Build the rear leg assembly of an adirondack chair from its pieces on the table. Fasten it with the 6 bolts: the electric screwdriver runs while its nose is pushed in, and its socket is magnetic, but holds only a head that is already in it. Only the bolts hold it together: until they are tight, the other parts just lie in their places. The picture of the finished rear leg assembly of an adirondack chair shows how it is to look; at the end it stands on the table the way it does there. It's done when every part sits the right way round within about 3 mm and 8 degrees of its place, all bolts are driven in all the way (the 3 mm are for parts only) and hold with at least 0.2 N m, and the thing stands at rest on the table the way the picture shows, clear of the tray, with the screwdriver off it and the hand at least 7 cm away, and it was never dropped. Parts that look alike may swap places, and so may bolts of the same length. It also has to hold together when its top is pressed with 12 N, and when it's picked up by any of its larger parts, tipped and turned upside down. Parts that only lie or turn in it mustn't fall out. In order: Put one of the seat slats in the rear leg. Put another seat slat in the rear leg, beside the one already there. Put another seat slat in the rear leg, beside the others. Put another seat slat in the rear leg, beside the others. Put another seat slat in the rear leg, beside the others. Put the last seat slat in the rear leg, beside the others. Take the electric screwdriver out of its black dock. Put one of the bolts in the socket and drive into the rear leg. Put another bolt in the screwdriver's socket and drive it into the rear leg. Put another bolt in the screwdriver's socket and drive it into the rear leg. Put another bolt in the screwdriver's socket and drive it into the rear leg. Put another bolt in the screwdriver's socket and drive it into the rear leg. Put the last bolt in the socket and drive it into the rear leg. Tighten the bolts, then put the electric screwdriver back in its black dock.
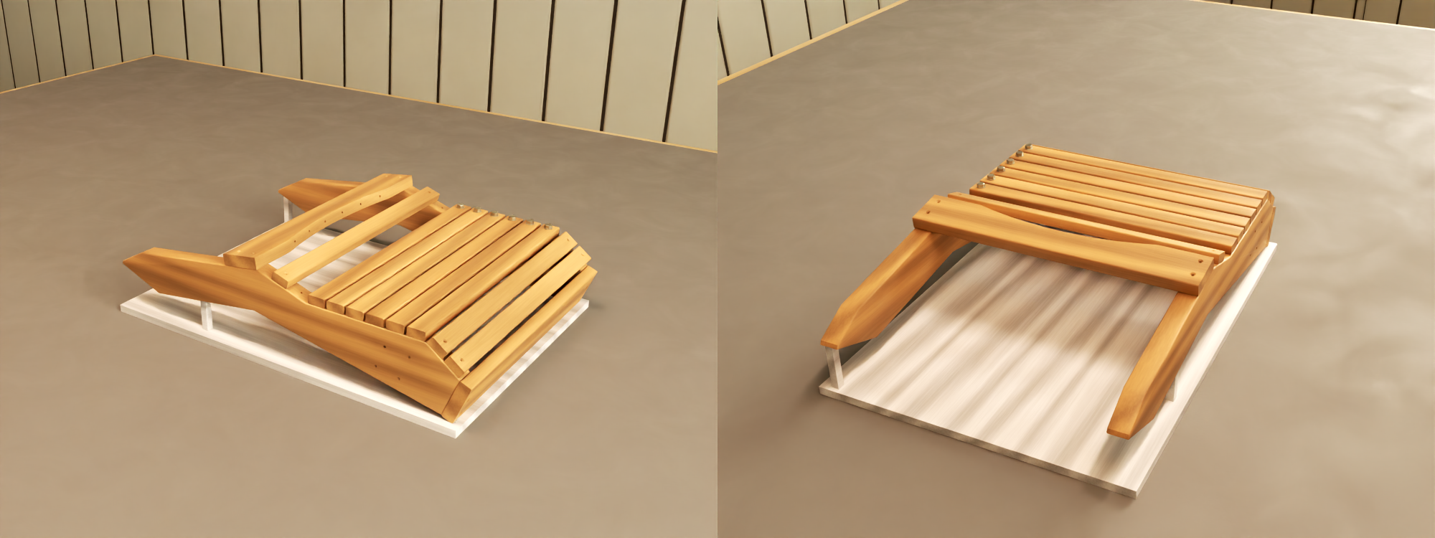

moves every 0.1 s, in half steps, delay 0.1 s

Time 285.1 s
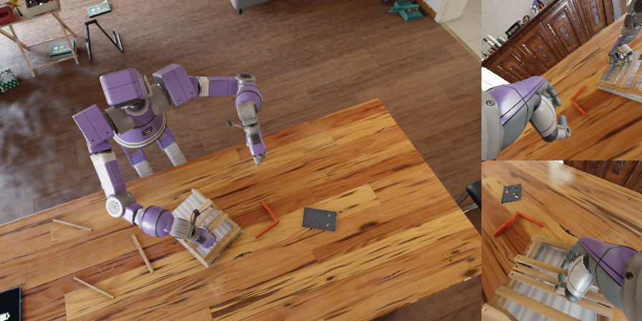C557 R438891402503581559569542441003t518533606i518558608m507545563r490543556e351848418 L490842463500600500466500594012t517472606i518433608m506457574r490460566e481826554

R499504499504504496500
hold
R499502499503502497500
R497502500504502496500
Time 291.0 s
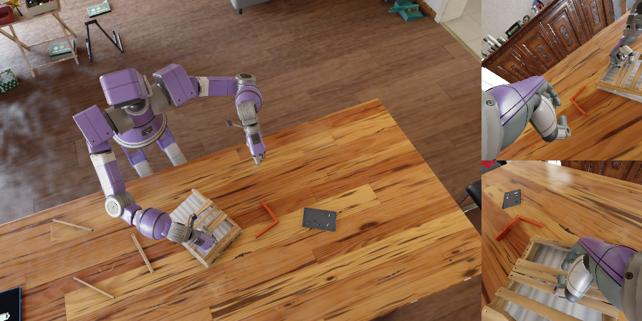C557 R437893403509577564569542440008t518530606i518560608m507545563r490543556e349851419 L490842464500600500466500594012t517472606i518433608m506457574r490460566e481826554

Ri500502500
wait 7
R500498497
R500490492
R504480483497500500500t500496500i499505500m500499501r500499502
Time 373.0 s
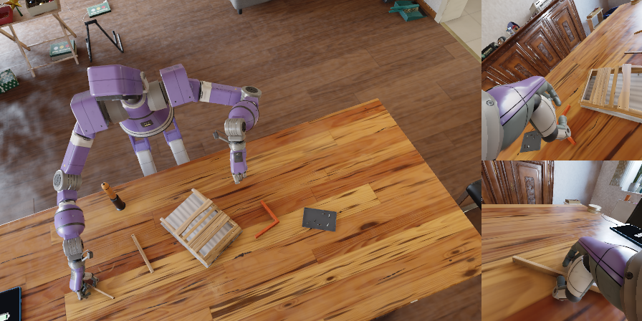C557 R312908346538591482459499409013t517527606i517567608m507543574r490540566e285851449 L471842444500600500492500600012t517472606i518433608m506457574r490460566e486826533

R495492488r500501501
R496482490t500501500
R496470493
R494454487r500500499
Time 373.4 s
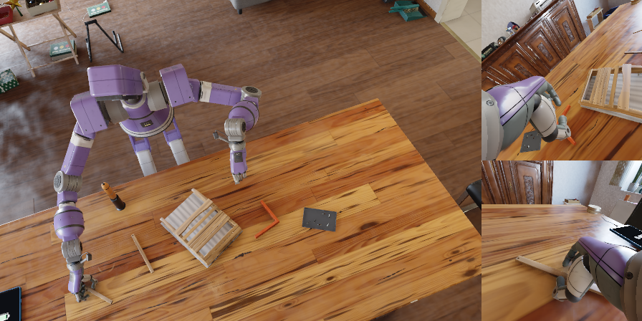C557 R311906344538591482459499409013t517527606i517567608m507543574r490540567e286850447 L471842443500600500492500600012t517472606i518433608m506457574r490460566e486826533

R489440475
R486440469
R485448471
R488466481
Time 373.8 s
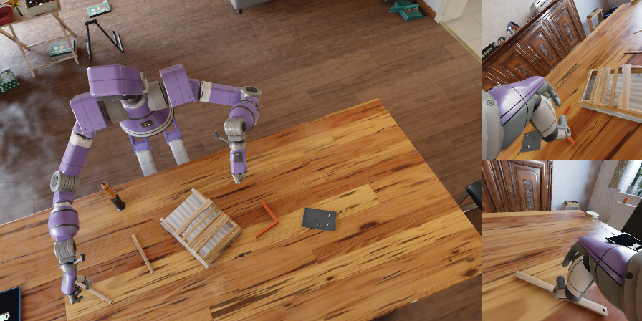C557 R309896340538591482459499409013t517527607i517567608m507543574r490540566e285846444 L471842443500600500492500600012t517472606i518433608m506457574r490460566e486826533

R494484490
hold
hold
hold
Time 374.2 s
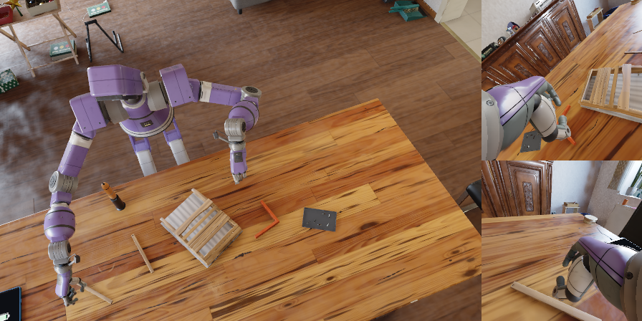C557 R308892337538591482459499409013t517527607i517567608m507543574r490540566e286843442 L471842443500600500492500600012t517472606i518433608m506457574r490460566e486826533

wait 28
R503504503
R523528511499502499500
R545554524500504497500e510528515
R548566524501506499500
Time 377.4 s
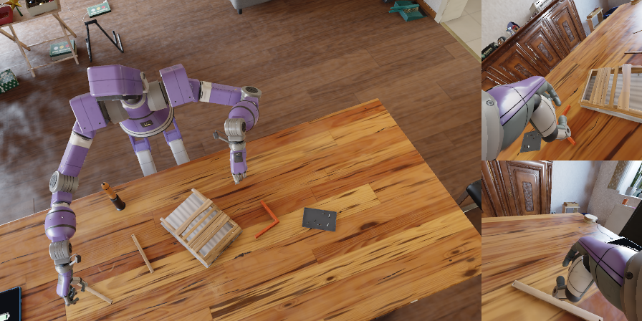C557 R309894338538591482458499409013t517527607i517567608m507543574r490540566e286845443 L471842443500600500492500600012t517472606i518433608m506457574r490460566e486826533

R536562519500504500500
R518548511
R505534503
R500516500
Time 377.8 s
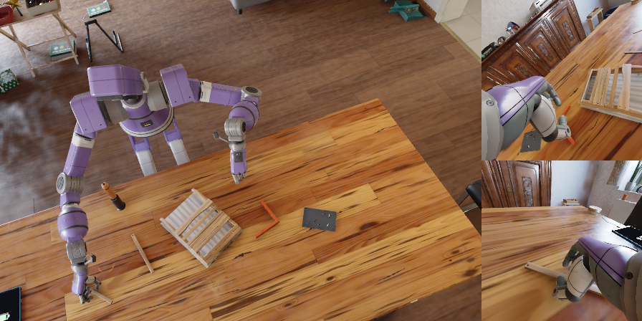C557 R317906342538591481456500410013t517527607i517567608m507543574r490540566e290850445 L471842443500600500492500600012t517472606i518433608m506457574r490460566e486826533

hold
hold
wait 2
R499502499
R499506499
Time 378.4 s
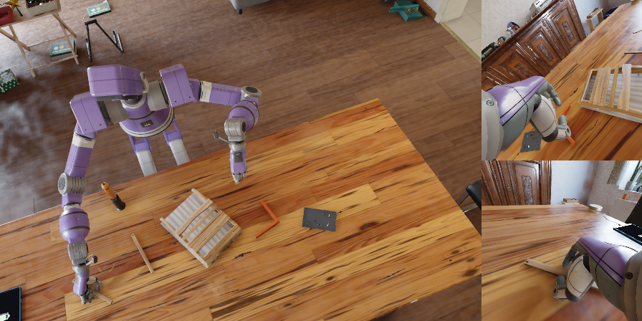C557 R317908342538591481456500410013t517527607i517567608m507543574r490540566e291851445 L471842443500600500492500600012t517472606i518433608m506457574r490460566e486826533

R501510499
R503512500
R500500500
hold
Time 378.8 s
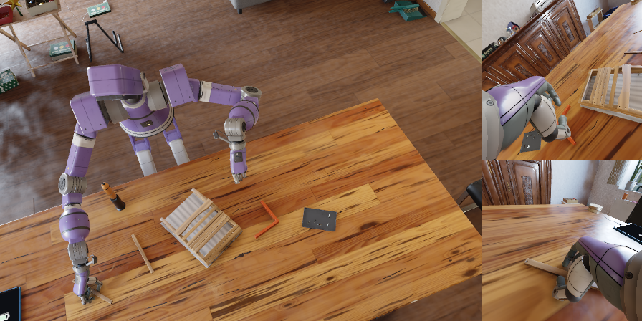C557 R317909342538590481456500410013t517528606i517567608m507543574r490540566e292851445 L471842444500600500492500600012t517472606i518433608m506457574r490460566e486826533

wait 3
Rt500499500
Rt500501500i500498500
Rt500504500i501495500
hold
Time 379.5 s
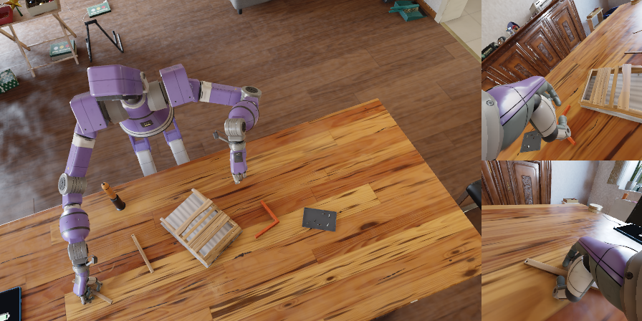C557 R317909342538591481456500410011t518528606i517565608m507543574r490540566e291851445 L471842443500600500492500600012t517472606i518433608m506457574r490460566e486826533

Rt500504500i501495500
Ri500495500
Rt500502500
Rt500502500i500497500
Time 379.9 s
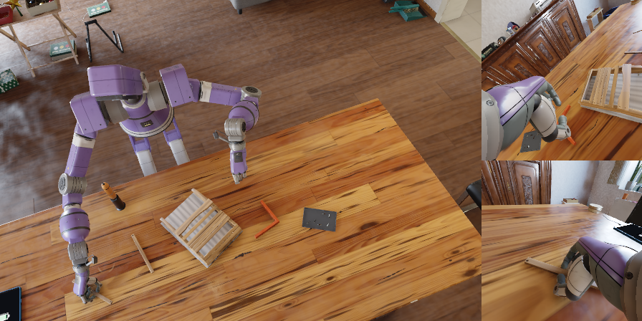C557 R317909342538591481456500410005t518532606i518560608m507543574r490540566e291851445 L471842443500600500492500600012t517472606i518433608m506457574r490460566e486826533

Rt500503500i500499500
Rt500500499i500498499
Rt500503497i501495497m500500498r500500498
Rt501506496i502492496m500500497r500500497
Ri501493497m500500497
Rt500507497i501492496m500500497r500500497
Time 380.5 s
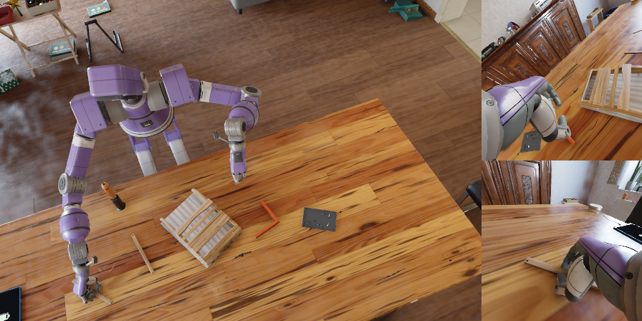C557 R317909342538591481456500410003t518533606i519558608m507544572r490540564e291851445 L471842443500600500492500600012t517472606i518433608m506457574r490460566e486826533

Rt500507497i501492496m500500497r500500497
Rm500500497
Rm500500497r500500497e521520508
Rm500500497
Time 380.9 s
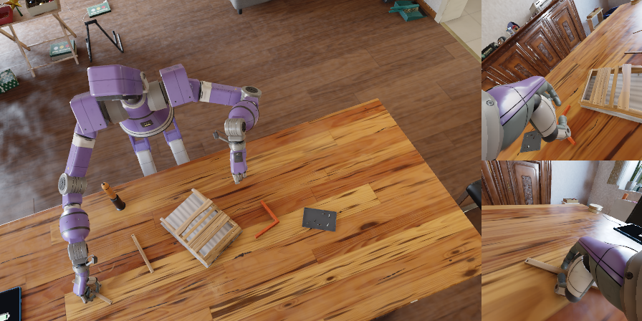C557 R317909342538591481456500410003t518533606i518558608m507544568r490540560e291851445 L471842443500600500492500600012t517472606i518433608m506457574r490460566e486826533

R503504503m500500497r500501497
Rm500500497
Rr500501498
Rm500501498r500501499
Rr500501499
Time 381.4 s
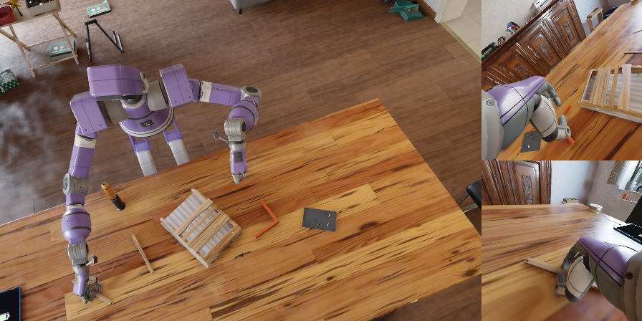C557 R317909342538591481456500410003t518533606i518558608m507544564r490542557e294854446 L471842443500600500492500600012t517472606i518433608m506457574r490460566e486826533

Rr500501499
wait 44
R500488500 L499502499500498503500
R500456500t501506497 L496504493502494509500
R499422499 L495506488505490517500
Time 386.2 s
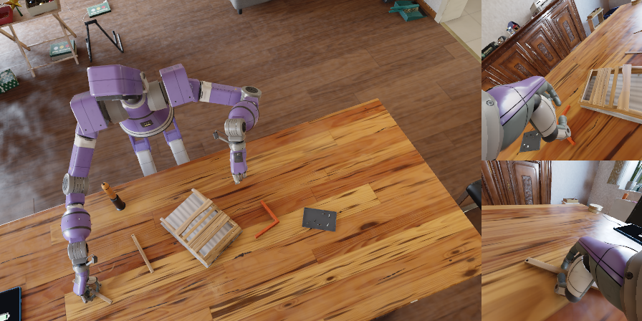C557 R317907342538591481456500410003t518533606i518558608m507545563r490543556e294854446 L471843443498600500491500600012t517472606i518433608m506457574r490460566e486826533

R500400500 L493510483504484526500
R500410500 L490514480505480530500
R500446500t500506497 L489514478505480533500
L489514478505480533500
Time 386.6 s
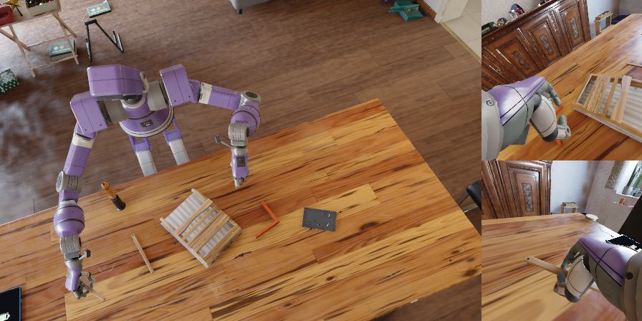C557 R317889342538591481456499410003t518533606i518558608m507545563r490543556e288850446 L468845439477597502478493597012t517472606i518433608m506457574r490460566e484831528

L489516478505480533500
L490516480505480530500
L490516480505480530500
L490516480507480532500
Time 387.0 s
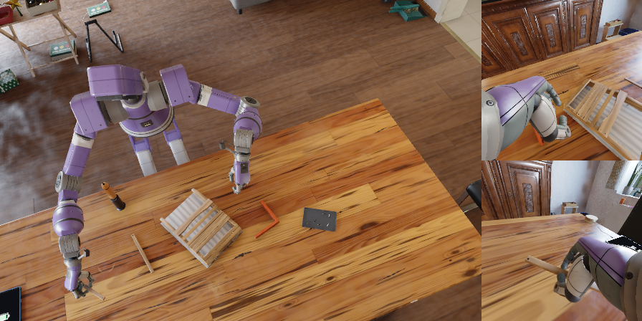C557 R317889342538591481456500410003t518533606i518558608m507545563r490543556e288850446 L466848435458591501469484594012t517472606i518433608m506457574r490460566e483834525

L489516478505480533500
L487516479505480533500
L488516481505478533500
L487516482507478532500
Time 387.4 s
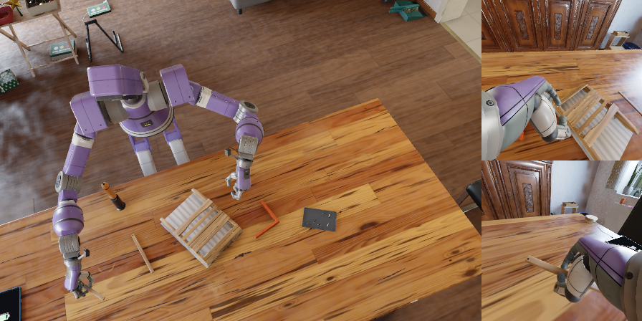C557 R317889342538591481456500410003t518533606i518558608m507545563r490543556e288850446 L462850431438578497461472588012t517472606i518433608m506457574r490460566e480838522

L488516481507480532500
L487518479504480531500
L487518479504480531500
L486518481507480532500
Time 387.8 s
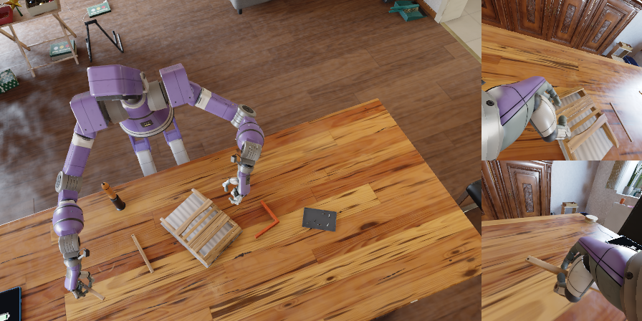C557 R317889342538591481456500410003t518533606i518558608m507545563r490543556e288850446 L459854426421560488456458579012t517472606i518433608m506457574r490460566e477844520

L486518481507480532500
L485520484505480533500
L484518482505478533500
L484518482505478533500
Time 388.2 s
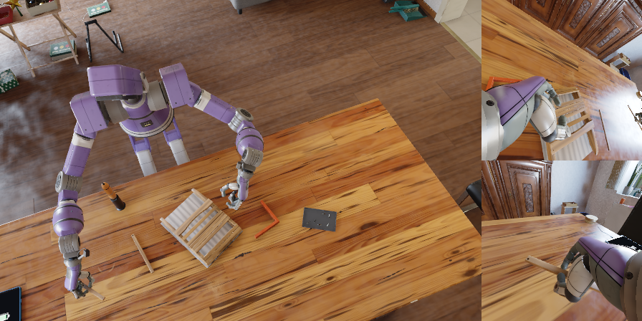C557 R317889342538591481456500410003t518533606i518558608m507545563r490543556e288850446 L456856422412543480457446572012t517472606i518433608m506457574r490460566e474848520

L486516481505480530500
L486518481507480532500
L484518482505480533500
L484520482505480533500
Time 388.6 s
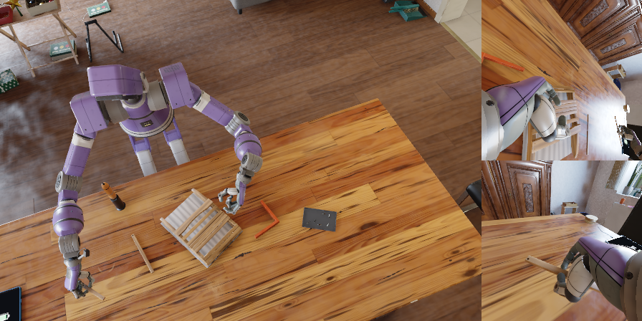C557 R317889342538591481456500410003t518533606i518558608m507545563r490543556e288850446 L453859418408524468461433563012t517472606i518433608m506457574r490460566e470853519

Rt499506497 L484518482507480532500
L483518481507480532500
L483518481505478533500
L483518483504480531500
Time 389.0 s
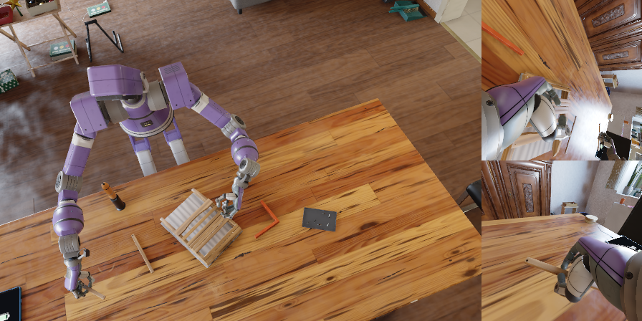C557 R317889342538591481456500410003t517533607i518558608m507545563r490543556e288850446 L449862413410504456469422555012t517472606i518433608m506457574r490460566e465859520

L481518482505480533500
L483516483505480530500
L487512485506484524500
L489508491505488517500
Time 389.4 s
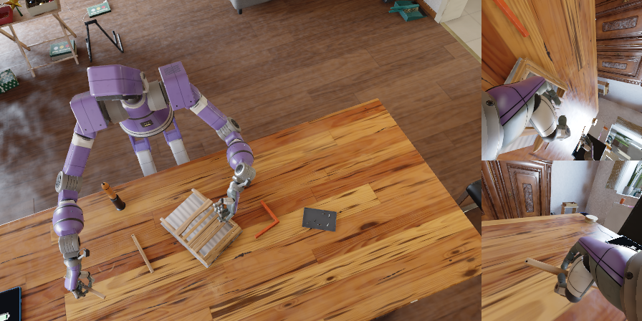C557 R317889342538591481456500410003t517533606i518558608m507545563r490543556e288850446 L446865409420486442481414548012t517472606i518433608m506457574r490460566e457865520

hold
L499502499500498503500
hold
hold
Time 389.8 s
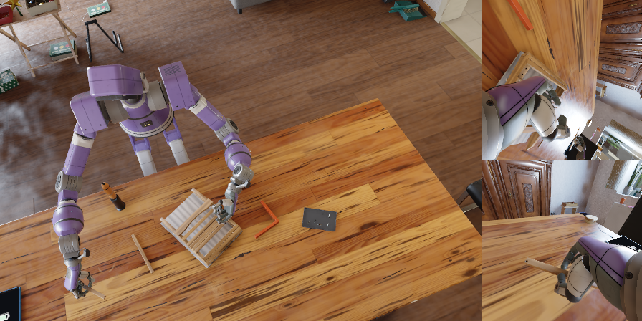C557 R317889342538591481456500410003t517533606i518558608m507545563r490543556e288850446 L445865408422483440483413547012t517472606i518433608m506457574r490460566e456866520

hold
Rt501505497
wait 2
R503498500
R513492499501502499500e499494493
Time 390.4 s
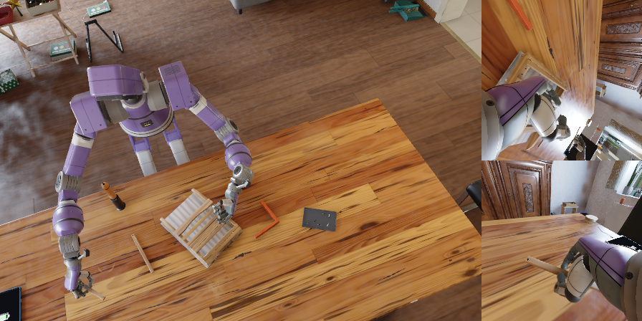C557 R317889342538591481456500410003t518533607i518558608m507545563r490543556e288850446 L445865408422483440483413547012t517472606i518433608m506457574r490460566e456866520

R530480497505504493500
R551466494506504489500e514482477
R577450493509506484500e523474469 L500500500
R601434496514508477500e531464459
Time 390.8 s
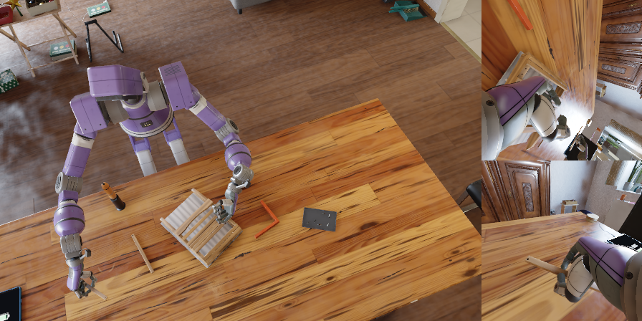C557 R325884342542589483454505411003t518533607i518558608m507545563r490543556e290846442 L445865408422483440483413547012t517472606i518433608m506457574r490460566e456866520

R626416506520512466500e539458454
R648398518525516453500e541450453
R658386533529520442500e538450458
R655390547529520437500e529460469
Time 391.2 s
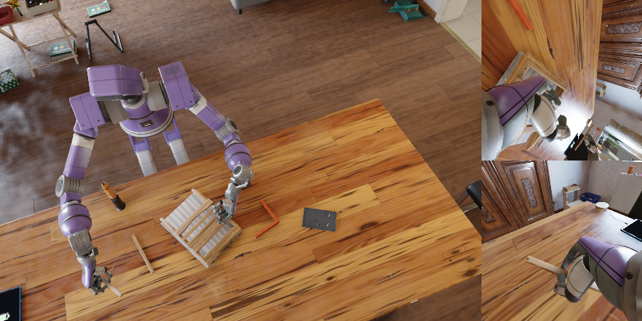C557 R348868343560579489450526417003t518533607i518558608m507545563r490543556e296840435 L445865408422483440483413547012t517472606i518433608m506457574r490460566e456866520

R638398559529520434500e517476483
R631404568527518431500e506488492
R621408579525514429500e499500501
R611416586521510433500e494508505
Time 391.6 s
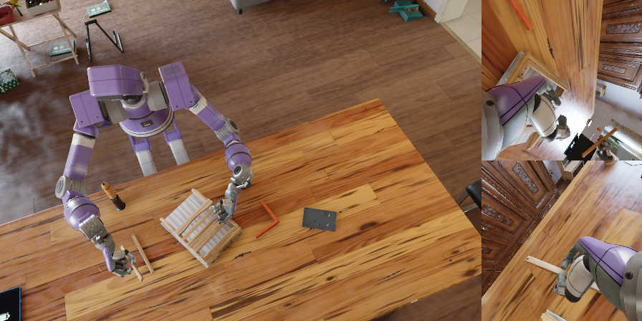C557 R382843357591541490463566435003t518533607i518558608m507545563r490543556e301834430 L445866408422483440483413547012t517472606i518433608m506457574r490460566e456866520

R601424595519506437500e493512507
R592432600518500442500t499505497e493512507
R579440601516496448500e494510508
R569450599512492457500e497508505
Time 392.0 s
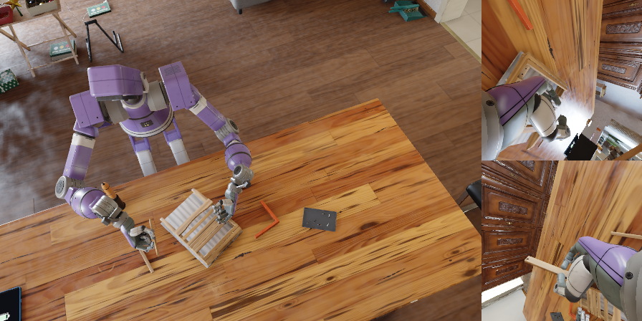C557 R403826376599502490493584446003t518533607i518558608m507545563r490543556e300836432 L445866408422483440483413547012t517472606i518433608m506457574r490460566e456866520

R556460590509490465500e498506504
R540474572507490475500e497504503
R524482551505492485500
R511492525502496493500
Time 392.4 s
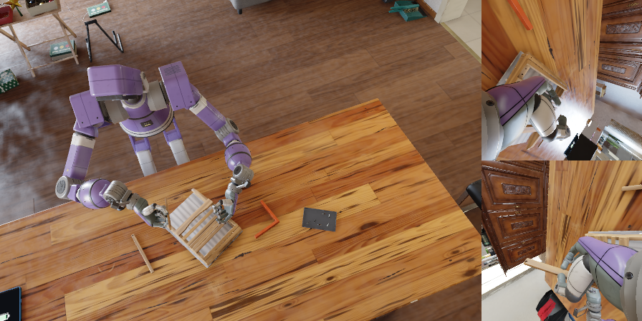C557 R412819392598482494513586452003t517533606i518558608m507545563r490543556e300837432 L445865408422483440483413547012t517472606i518433608m506457574r490460566e456866520

R502496506500498497500
R500500500
hold
hold
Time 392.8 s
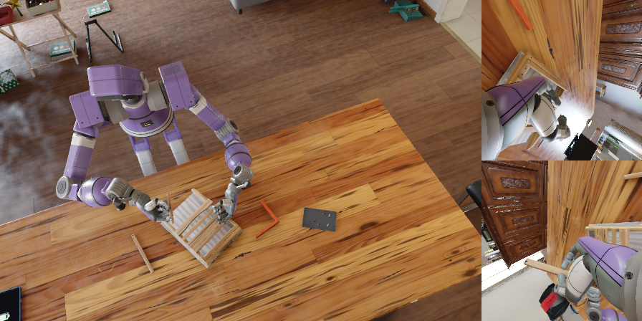C557 R414817395598479496517586453003t517533606i518558608m507545563r490543556e300837432 L445866408422483440483413547012t517472606i518433608m506457574r490460566e456866520

hold
hold
Rt501505497
hold
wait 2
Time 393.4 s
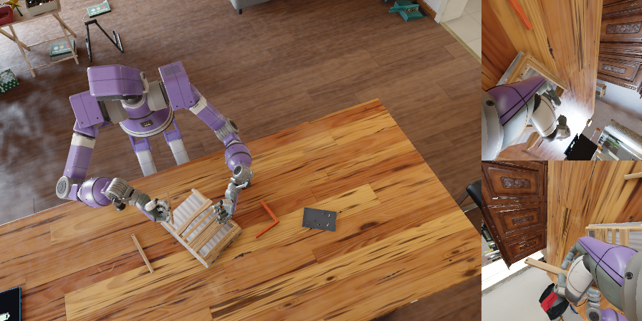C557 R414817395598479496517586453003t518533607i518558608m507545563r490543556e300837432 L445866408422483440483413547012t517472606i518433608m506457574r490460566e456866520

hold
hold
hold
hold
hold
Rt500505497
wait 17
Re511518506
Re526540514
Re540554521
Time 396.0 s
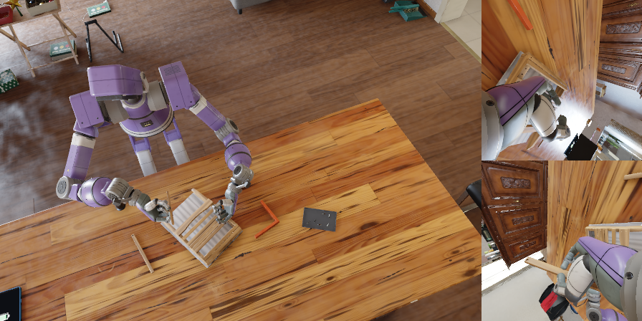C557 R414817395598479496517586453003t518533607i518558608m507545563r490543556e300838433 L445865408422483440483413547012t517472606i518433608m506457574r490460566e456866520

Re545556524
Re550552526
Re537536521
Rt499505497
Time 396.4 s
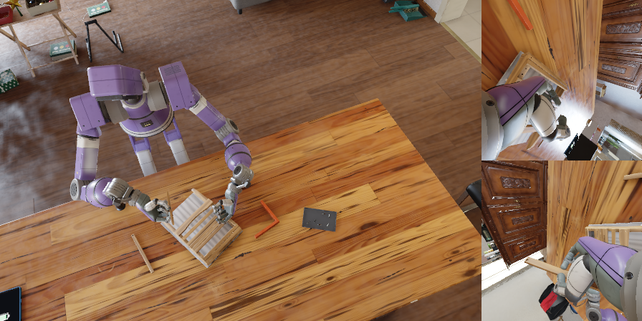C557 R414817395598479496517586453003t518533607i518558608m507545563r490543556e311851438 L445865408422483440483413547012t517472606i518433608m506457574r490460566e456866520

hold
hold
hold
hold
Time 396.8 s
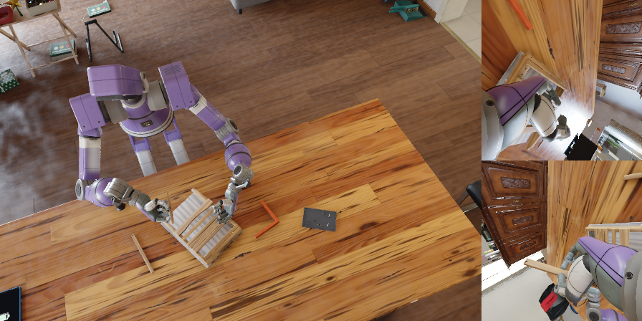C557 R414817395598479496517586453003t517533606i518558608m507545563r490543556e311851439 L445865408422483440483413547012t517472606i518433608m506457574r490460566e456866520

R500496500
R500480500
R499458501
R500434503
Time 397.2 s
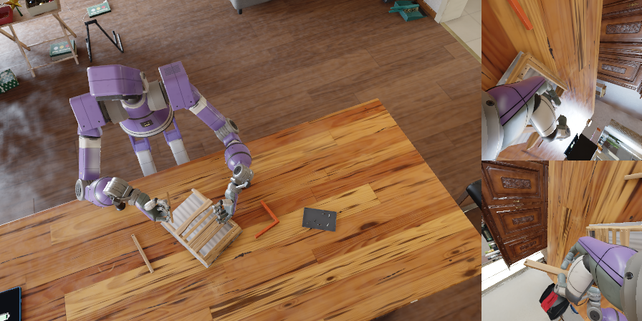C557 R414815395598479496517586453003t517533606i518558608m507545563r490543556e312850438 L445866408422483440483413547012t517472606i518433608m506457574r490460566e456866520

R500416500t501505497
R501408499
R501406499
R500410500
